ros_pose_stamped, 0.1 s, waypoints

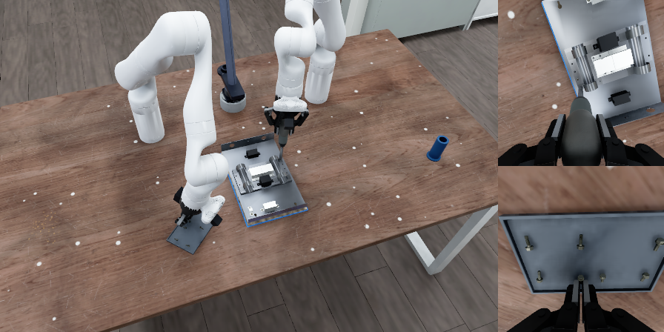R 463 -293 31, -23 -21 -95, 66 -75 0, 2. L 342 63 184, 0 -1 -100, -34 -94 1, 34. Camera 1131 -337 1096, -58 21 -78, 32 95 1
right_pose: {position: {x: 0.4631, y: -0.2926, z: 0.0311}, orientation: {x: 0.924, y: 0.349, z: -0.144, w: 0.057}}
right_gripper: {position: 0.0018}
left_pose: {position: {x: 0.3415, y: 0.0628, z: 0.1836}, orientation: {x: 0.985, y: -0.171, z: 0.003, w: 0.004}}
left_gripper: {position: 0.0342}

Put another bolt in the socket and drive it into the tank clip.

right_pose: {position: {x: 0.4642, y: -0.2923, z: 0.0466}, orientation: {x: 0.924, y: 0.350, z: -0.142, w: 0.051}}
right_gripper: {position: 0.0000}
left_pose: {position: {x: 0.3416, y: 0.0635, z: 0.1826}, orientation: {x: 0.986, y: -0.164, z: 0.003, w: 0.001}}
left_gripper: {position: 0.0002}
